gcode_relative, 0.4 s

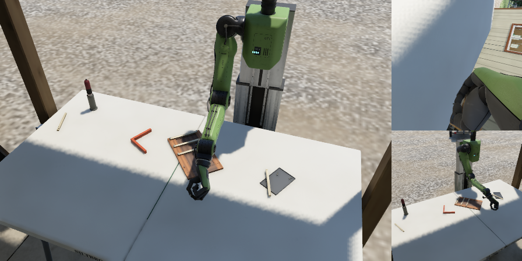R 693 -173 80, 65 -57 -51, 53 81 -24, 0, tips 18 39 106, 19 51 108, 7 43 69, -10 41 61. Base. Camera 1523 110 1197, -73 -22 -65, -28 96 -1

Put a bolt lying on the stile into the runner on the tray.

G91 G1 X1.9 Y5.3 Z-0.2 A0.1 B0.0 C0.6 S0.0
M100 (base) -6.0 0.0 0.7
